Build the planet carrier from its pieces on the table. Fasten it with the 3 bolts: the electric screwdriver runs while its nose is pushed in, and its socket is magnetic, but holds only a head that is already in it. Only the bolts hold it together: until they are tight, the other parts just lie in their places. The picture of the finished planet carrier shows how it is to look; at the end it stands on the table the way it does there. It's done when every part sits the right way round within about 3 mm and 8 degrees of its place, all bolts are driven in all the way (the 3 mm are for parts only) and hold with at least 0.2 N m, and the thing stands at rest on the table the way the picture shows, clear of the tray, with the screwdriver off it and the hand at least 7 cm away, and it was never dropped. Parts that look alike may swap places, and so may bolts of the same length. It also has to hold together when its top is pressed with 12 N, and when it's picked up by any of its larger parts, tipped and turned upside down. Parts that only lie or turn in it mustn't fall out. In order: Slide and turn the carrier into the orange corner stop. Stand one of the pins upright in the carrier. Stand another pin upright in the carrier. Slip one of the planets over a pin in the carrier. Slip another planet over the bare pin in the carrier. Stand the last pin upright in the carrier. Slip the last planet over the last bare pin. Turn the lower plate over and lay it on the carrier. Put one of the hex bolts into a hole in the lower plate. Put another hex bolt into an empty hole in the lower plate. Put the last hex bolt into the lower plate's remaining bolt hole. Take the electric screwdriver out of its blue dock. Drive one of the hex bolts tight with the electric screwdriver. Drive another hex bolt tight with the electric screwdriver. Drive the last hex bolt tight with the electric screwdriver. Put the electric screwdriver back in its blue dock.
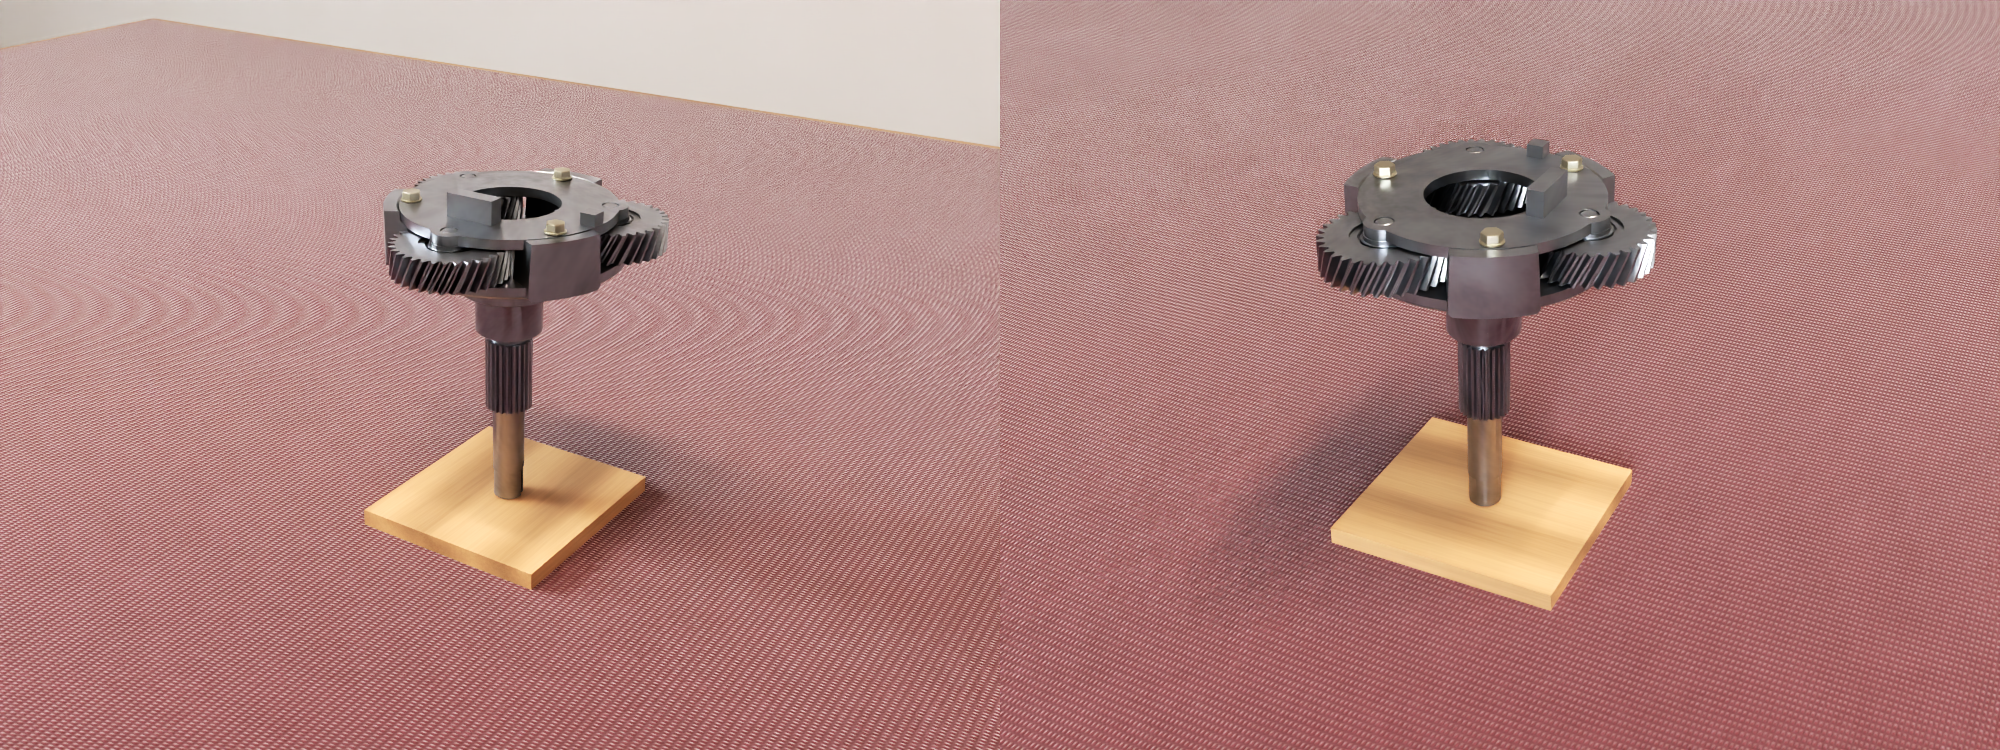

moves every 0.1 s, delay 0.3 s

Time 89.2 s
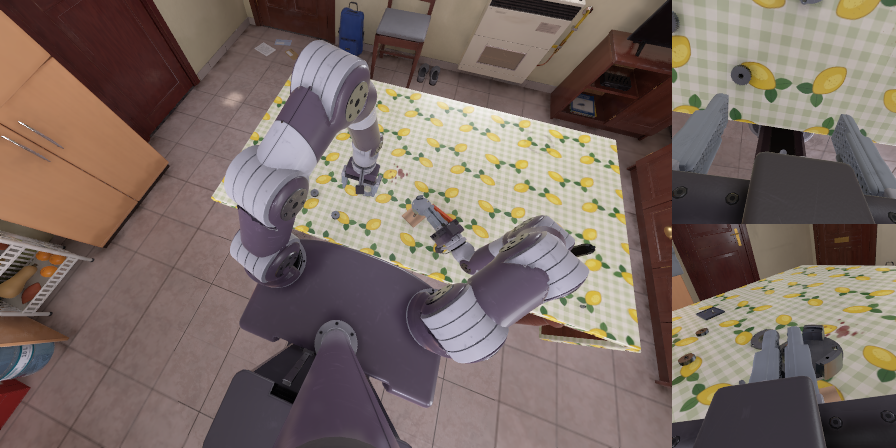C567 R584687344445497583583501555008e614620292 L522673355500600500594500467094e500556326

R499504499
R499503499
hold
hold
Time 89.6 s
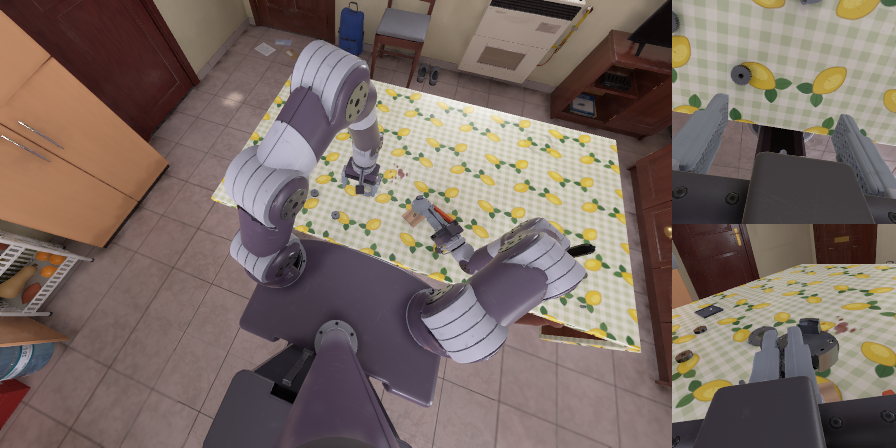C567 R585690344445497583583501555008e614623292 L522673355500600500594500467094e499556326

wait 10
R499500500
hold
R498500500
R498500500
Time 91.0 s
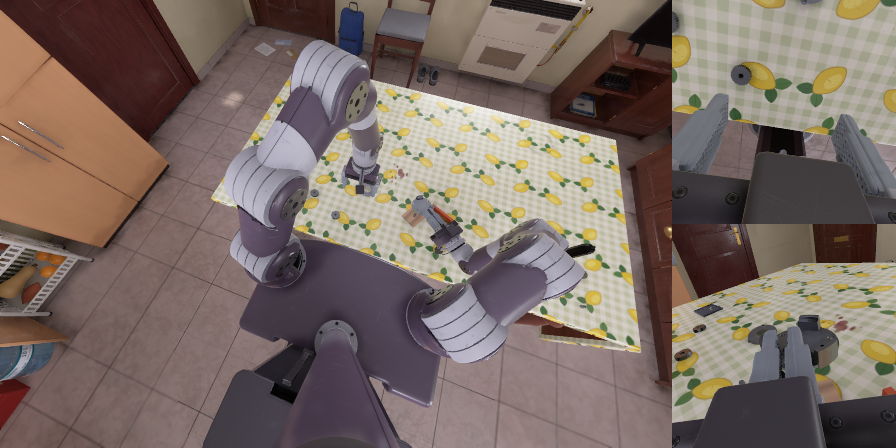C567 R585690344445497583583501555008e614623292 L522673355500600500594500467094e500556326

R499501500
hold
hold
R499500500
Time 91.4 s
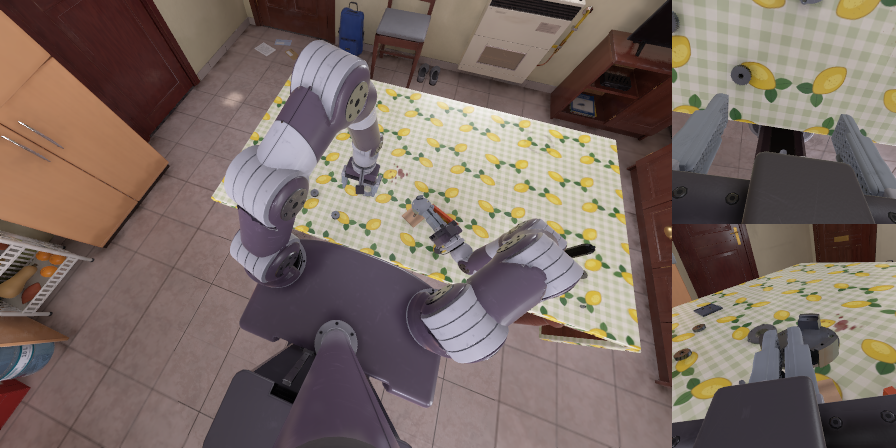C567 R584691344445497583583501555008e614624292 L522673355500600500594500467094e500556326

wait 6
R499499500
hold
hold
hold
hold
hold
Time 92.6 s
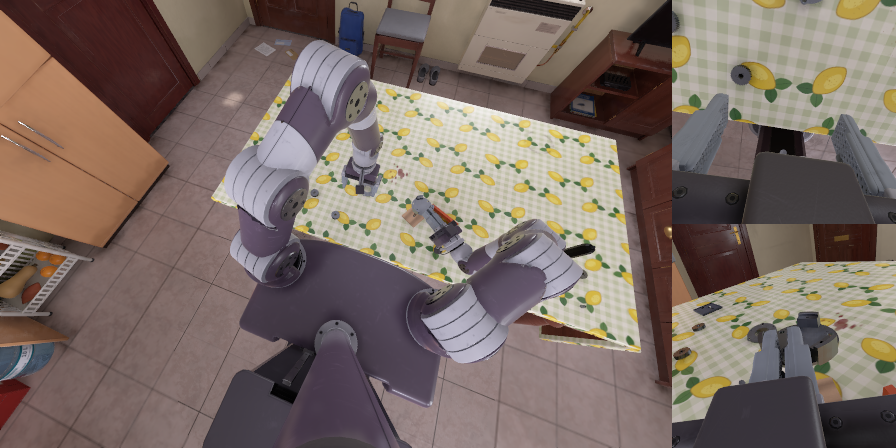C567 R585691344445497583583501555008e614624292 L522673355500600500594500467094e500556326

R498498500
hold
R498499499
hold
R499499499
hold
R500499500
hold
R499499500
R499499501
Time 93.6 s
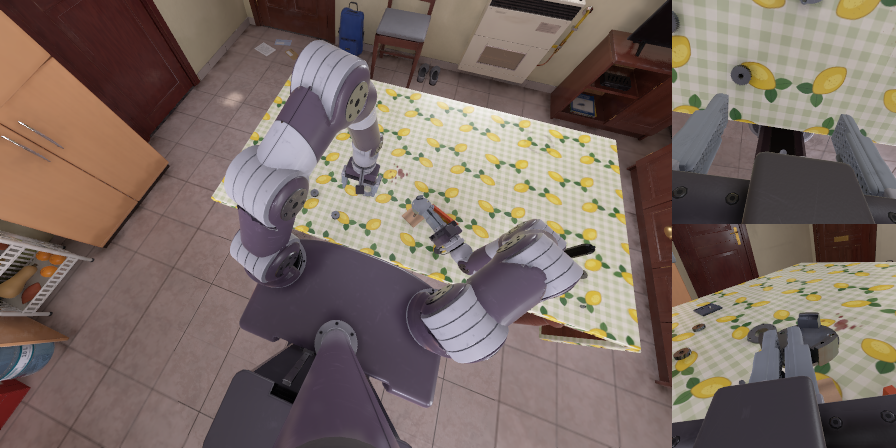C567 R584691344445497583583501555008e614624292 L522673355500600500594500467094e500556326

R498499500
hold
hold
hold
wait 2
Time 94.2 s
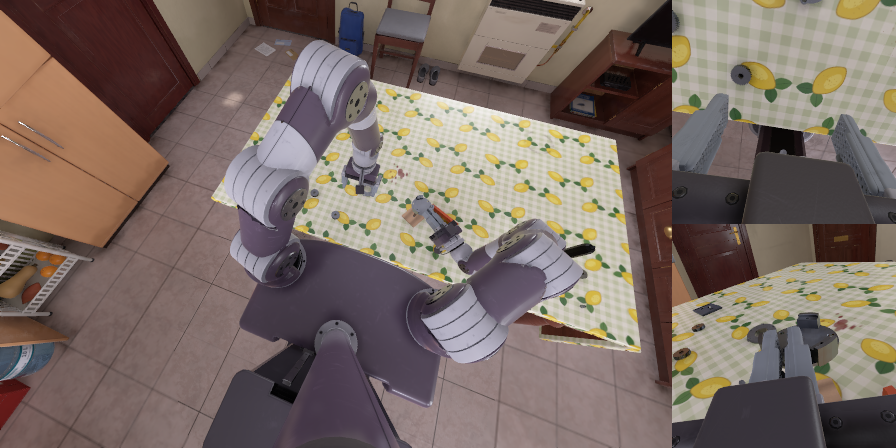C567 R584691344445497583583501555008e614624292 L522673355500600500594500467094e499556326

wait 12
R499500500
R499501500
hold
R498500500500500500514
R498500500500500500504
hold
hold
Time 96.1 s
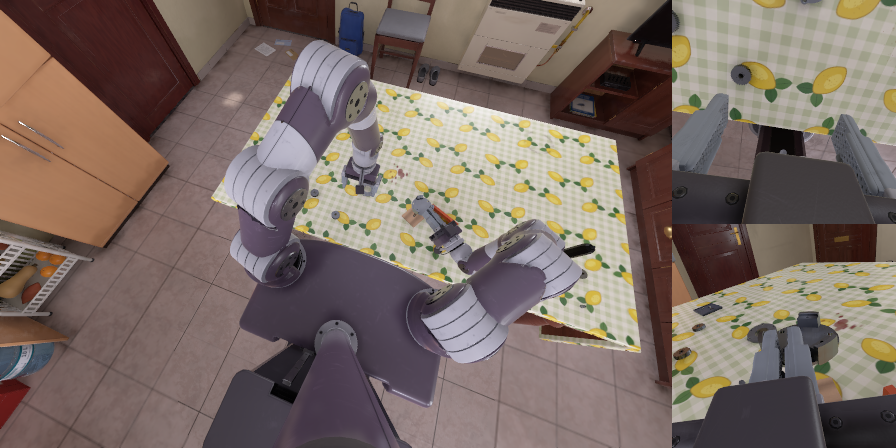C567 R585691344445497583583501555009e614625292 L522673355500600500594500467094e500556326

hold
hold
hold
hold
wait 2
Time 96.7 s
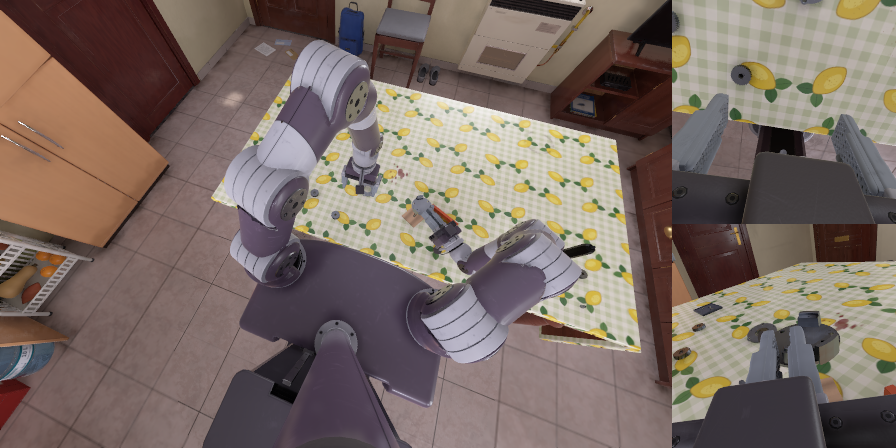C567 R584692344445497583583501555012e614625292 L522673355500600500594500467094e500556326

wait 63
R500496499 L496500500
R500492498 L492502501500499500500
R501487497499502499500 L485505502500498500500
R503484497496505497509 L478508504500497500491
R505483498492511495500 L469511505500495500500
R507481499487518493511 L460515507501493500486
R508481499482522493500e491446507 L453518508501492500500
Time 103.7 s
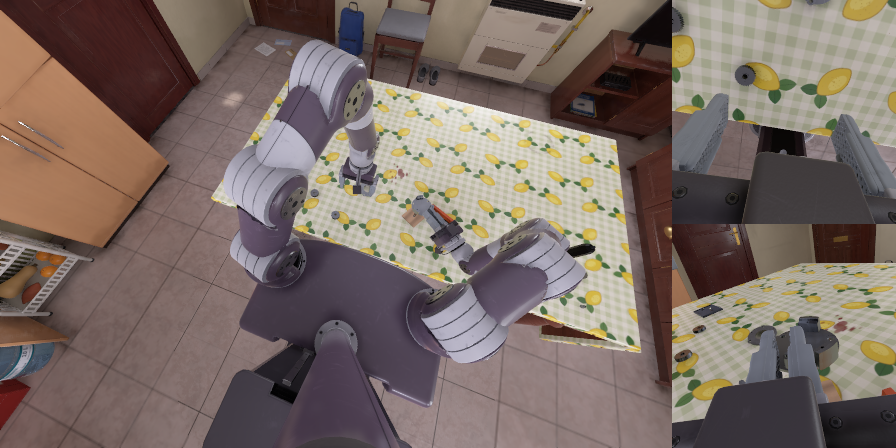C567 R585688344447499585585501553012e615618292 L517675356500600500595500468094e497556328

R508482499480524494508 L450519509500491500491e474512520
R508484500479524495500 L449519510501490500500
R508486500478524497507 L449520510501489501492
R508484499478524499500 L449518510501489501500
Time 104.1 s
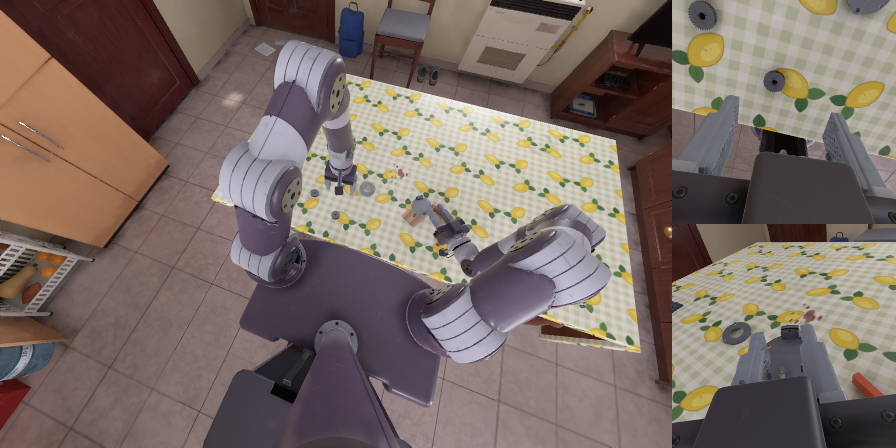C567 R589683344473523594596501527038e611598294 L500684360501600500598499479068e488562336

R508485498478525501505 L450519510501489501496
R508484498477524503500 L449519510500488501500
R507482499476522505500 L449519509500488501500
R506480500474518508500e462449484 L449519510501488501500
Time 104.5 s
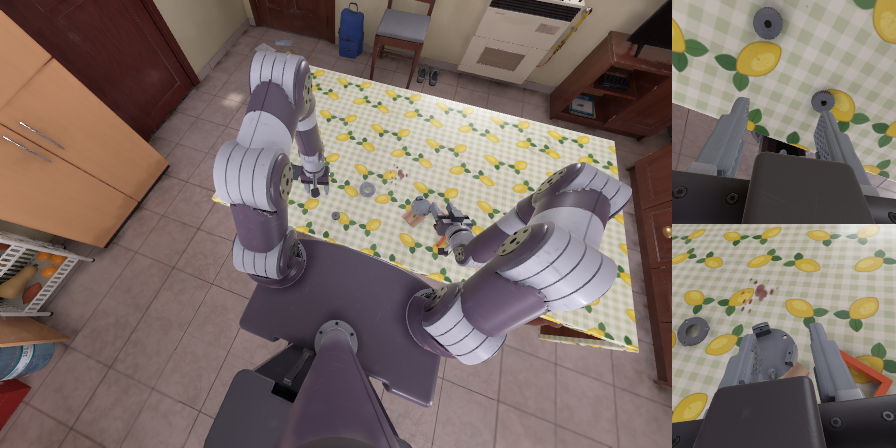C567 R594676343507554584600501491050e593574301 L479692364501600501600499494056e473569343

R504478500472513511500 L449518510501489501500
R503474500470507513500 L449518510501489501500
R503471501470503513500 L449519510501489501500
R504472500473501512500 L450519510500490501500
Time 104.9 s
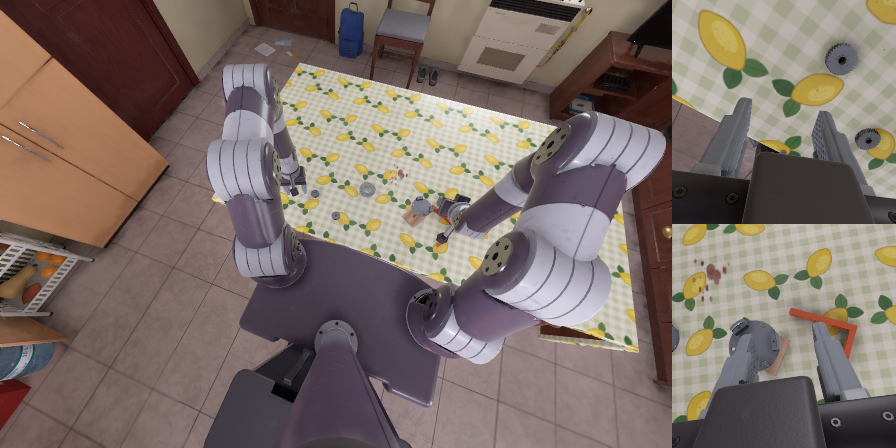C567 R597669342522581554593500463050e578552295 L457700368501600500599499512056e457577347

R505473501477501511500 L450519510500491501500
R504479501482500508500 L454518509501492501500
R504485500489500505500 L461517508501494502500
R503492500495500502500 L474515505501496502500
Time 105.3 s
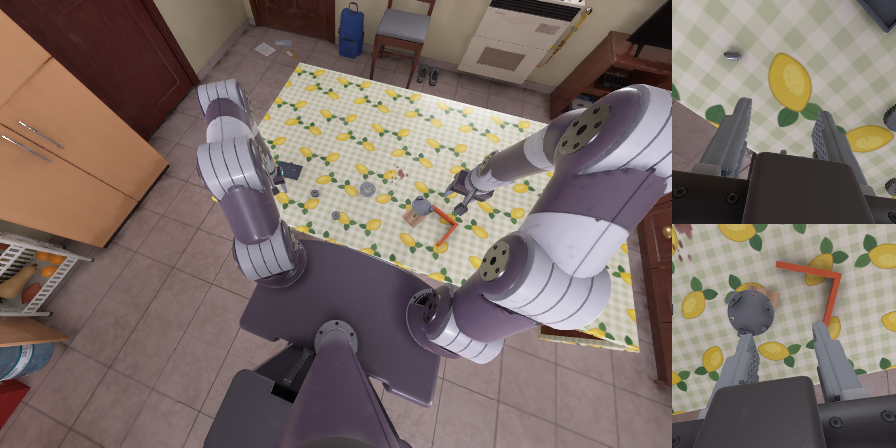C567 R598658342507598516591500458050e577546294 L435709373501600500596499527056e442588348

L487513502
L496508500
hold
L500499500
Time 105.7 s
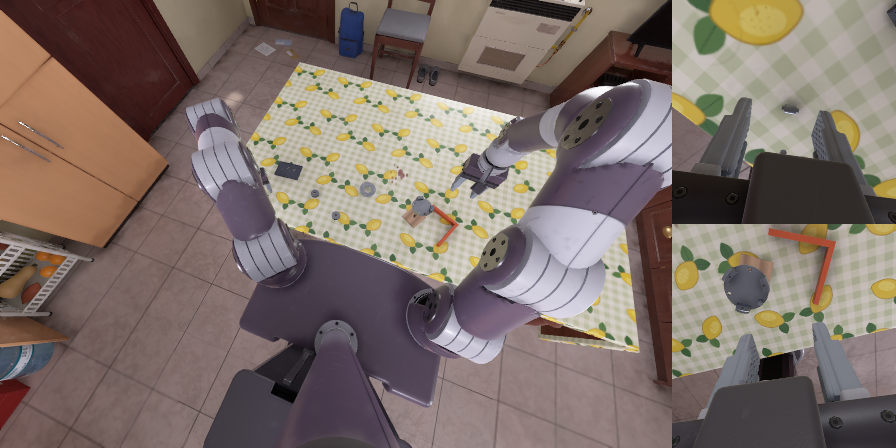C567 R599653342501600501591500458050e578546295 L421717375500600501594500535056e435597348

R501499499 L500499500500500500500
hold
hold
hold
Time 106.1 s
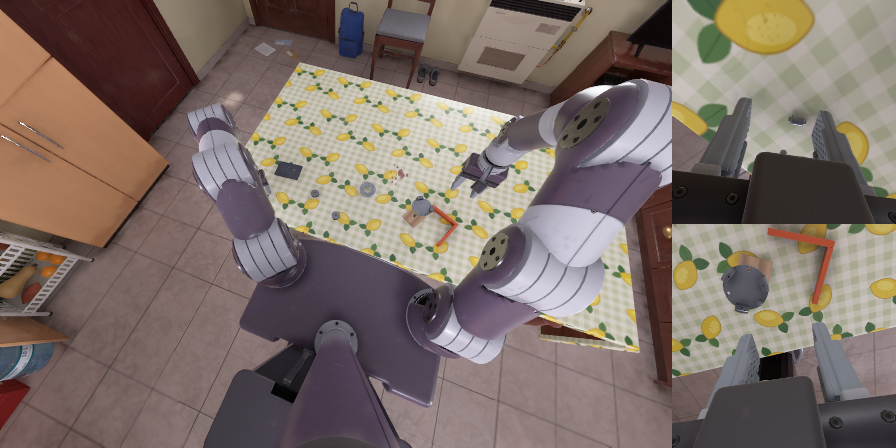C567 R599653342501600501591500458050e578547295 L420718376500600501594500535056e434598348

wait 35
L501499499500502500500
L501499499500505500500
L501498499500512500500
L502498499500519500500
